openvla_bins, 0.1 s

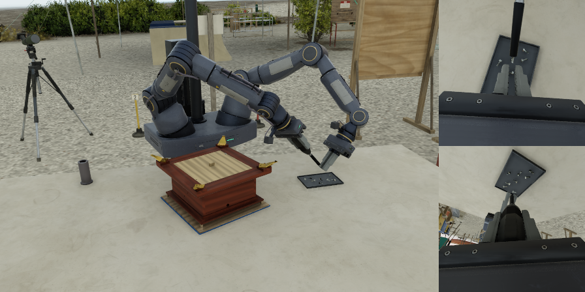R 299 -3 1314, 63 59 50, -62 -1 78, 31. L 400 79 1391, -57 82 6, -39 -33 86, 9. Base. Camera 659, -3 -93 -37

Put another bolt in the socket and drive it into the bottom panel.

118 122 120 126 127 132 50 128 129 128 125 130 127 22 128 128 128
